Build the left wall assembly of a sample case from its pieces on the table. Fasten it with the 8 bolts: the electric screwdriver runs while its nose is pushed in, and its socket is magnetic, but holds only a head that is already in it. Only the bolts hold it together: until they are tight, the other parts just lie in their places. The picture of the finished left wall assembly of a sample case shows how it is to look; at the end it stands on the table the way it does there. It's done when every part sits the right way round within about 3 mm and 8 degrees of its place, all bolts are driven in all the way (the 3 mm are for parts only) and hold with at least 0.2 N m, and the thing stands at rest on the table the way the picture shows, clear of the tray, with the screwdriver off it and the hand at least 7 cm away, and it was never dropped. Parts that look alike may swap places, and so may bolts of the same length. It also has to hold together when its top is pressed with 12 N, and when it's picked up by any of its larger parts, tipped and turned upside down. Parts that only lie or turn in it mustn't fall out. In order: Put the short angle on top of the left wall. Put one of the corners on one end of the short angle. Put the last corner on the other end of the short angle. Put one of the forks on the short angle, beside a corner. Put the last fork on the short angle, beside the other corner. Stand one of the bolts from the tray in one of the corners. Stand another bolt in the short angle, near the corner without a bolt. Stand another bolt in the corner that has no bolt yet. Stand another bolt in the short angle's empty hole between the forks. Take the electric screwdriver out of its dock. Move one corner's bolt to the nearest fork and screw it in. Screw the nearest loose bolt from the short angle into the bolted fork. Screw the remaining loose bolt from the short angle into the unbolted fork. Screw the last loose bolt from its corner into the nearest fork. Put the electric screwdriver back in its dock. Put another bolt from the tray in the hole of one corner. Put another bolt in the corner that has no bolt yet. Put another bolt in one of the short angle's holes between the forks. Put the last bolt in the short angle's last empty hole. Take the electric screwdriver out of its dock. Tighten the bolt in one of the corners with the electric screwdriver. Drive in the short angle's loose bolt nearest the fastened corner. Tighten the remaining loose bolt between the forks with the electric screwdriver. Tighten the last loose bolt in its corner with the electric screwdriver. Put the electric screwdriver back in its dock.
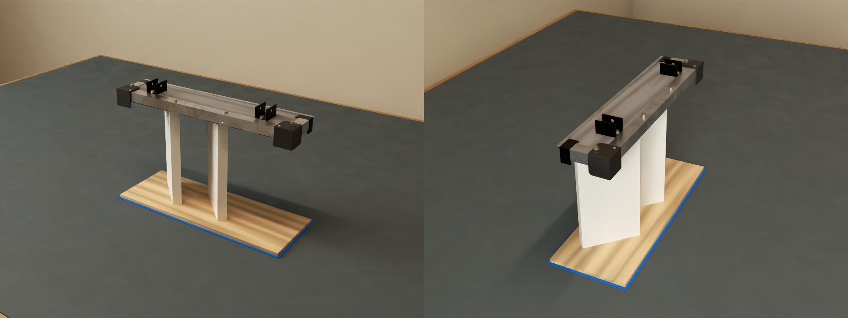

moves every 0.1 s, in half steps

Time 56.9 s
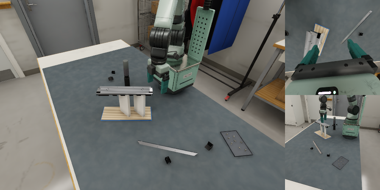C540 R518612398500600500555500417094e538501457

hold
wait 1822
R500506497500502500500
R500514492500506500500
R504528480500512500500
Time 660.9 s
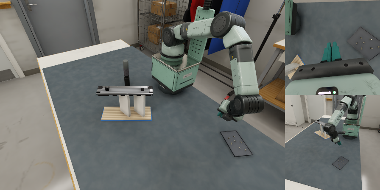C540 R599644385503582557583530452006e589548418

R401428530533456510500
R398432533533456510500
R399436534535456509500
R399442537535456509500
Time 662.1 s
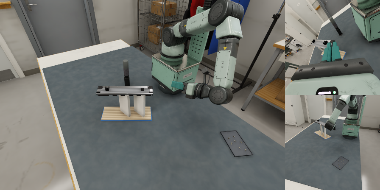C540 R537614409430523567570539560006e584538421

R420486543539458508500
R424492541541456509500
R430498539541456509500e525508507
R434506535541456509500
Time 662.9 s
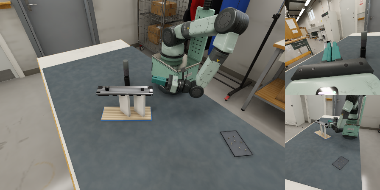C540 R513617421402486518518501598006e593546421

R486544505515482502500
R494540503508492500500
R499530501
R500520500
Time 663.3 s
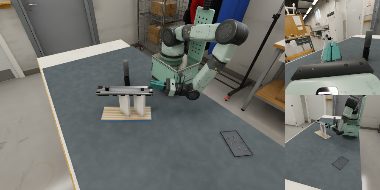C540 R512624421402485511512496599006e596556419

R500512500
R501508501
hold
R500500500
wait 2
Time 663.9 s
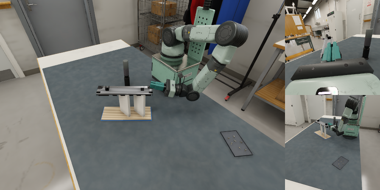C540 R512626422402485511512496599006e596557418

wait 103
R500502500
hold
R500504500
hold
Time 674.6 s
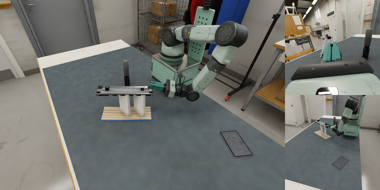C540 R512626422402485511512496599006e596558418

R500504500
R499504499
hold
R500502500
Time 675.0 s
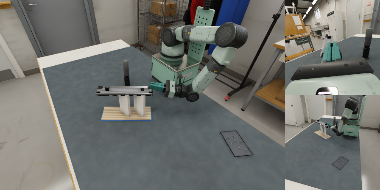C540 R512627421402485511512496599006e596559418

R500502500
hold
hold
R500502497
hold
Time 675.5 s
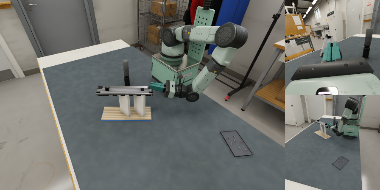C540 R512627421402485511512496599006e596559418

R501500499
R503502500
R501502501
hold
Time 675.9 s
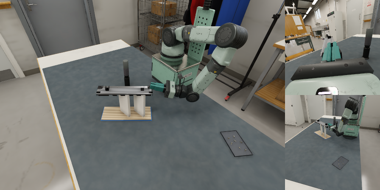C540 R512627421402485511512496599006e596559418

R500504503
R499504501
hold
hold
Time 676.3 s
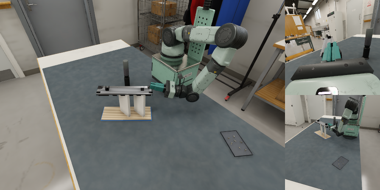C540 R512627421402484511512496599006e596559417

R500506500499500499500
R500508500
R500500500500500500500
hold
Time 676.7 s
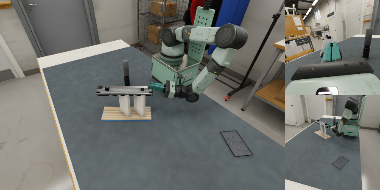C540 R512627421402484511512496599006e596560417

hold
hold
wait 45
R500500500499500499500
hold
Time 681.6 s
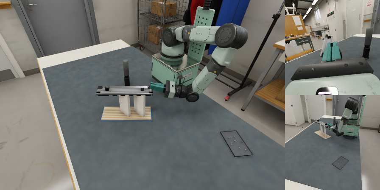C540 R512627421402485511512496599006e596559417

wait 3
R499502501
hold
R499502499
R500502497
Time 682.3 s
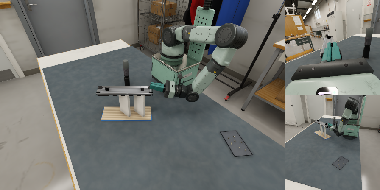C540 R512627421402485511512496599006e596559417

hold
R501504499
hold
hold
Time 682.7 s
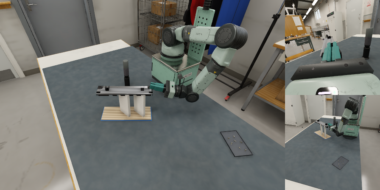C540 R512627421402484512512496599006e596560417

R501504501
R500506500
hold
R501508499
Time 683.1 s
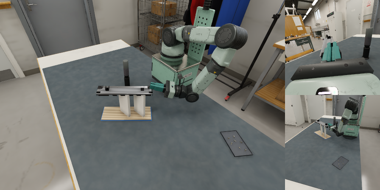C540 R512627422402484512512496599006e596560417

R500500500
hold
hold
hold
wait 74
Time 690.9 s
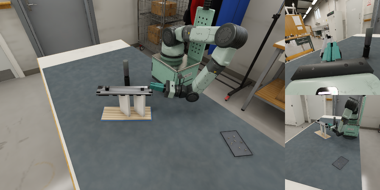C540 R512627422402485511512496599006e596559417

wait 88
R501500499
hold
hold
hold
R500500497
hold
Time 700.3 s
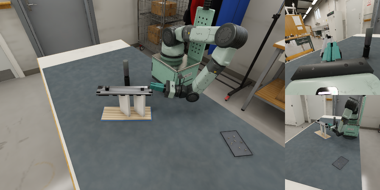C540 R512627421402485511512496599006e596559417

hold
R503500500
hold
R501502501
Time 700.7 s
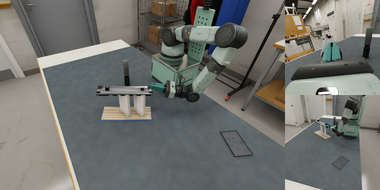C540 R512627421402485511512496599006e596559418

hold
R499502501
R499504501
hold
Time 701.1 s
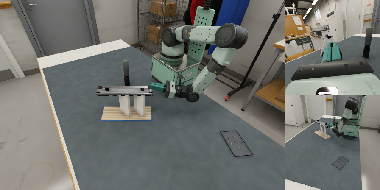C540 R512627421402484511512497599006e596559417

R499506501
R500508500
hold
R500500500
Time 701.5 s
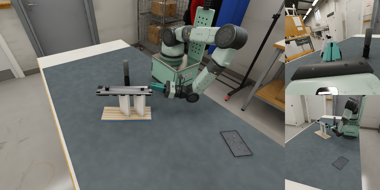C540 R512627421402484512512497599006e596560417

hold
hold
hold
hold
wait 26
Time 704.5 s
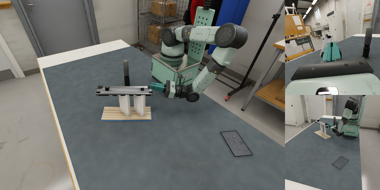C540 R512627421402485511512496599006e596559418

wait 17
R499500499
R497498497
hold
hold
hold
R501500501
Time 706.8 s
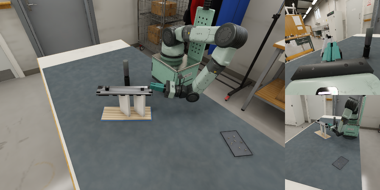C540 R512627421402485511512496599006e596559417

hold
R501502501
R500502500
R499502499
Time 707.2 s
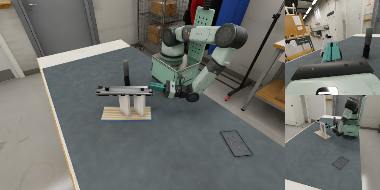C540 R512627421402485511512496599006e596559417

hold
R500502497
hold
R500502500
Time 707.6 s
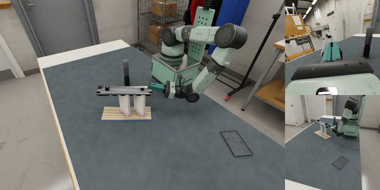C540 R512628421402485511512496599006e596560417

R500502500
R500504500
R500506500
R500508500
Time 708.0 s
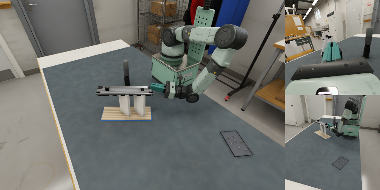C540 R512628421402484511512497599006e596560417

R500500500500500500500
hold
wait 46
R500500500500500500514
R500502500500500500504
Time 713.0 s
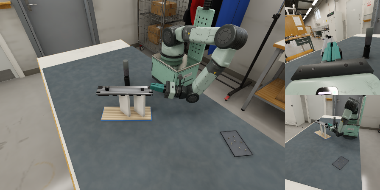C540 R512628421402484511512497599006e596560417

hold
hold
hold
hold
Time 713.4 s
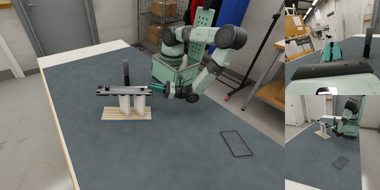C540 R512628421402484511512497599010e596560417

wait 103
R500498500
R500496500
R500494500
R500494500
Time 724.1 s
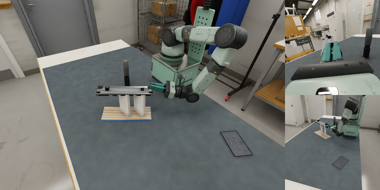C540 R512627421402484511512497599010e596560417

R501492499
R501492499
R500490500500500500514
R500488500
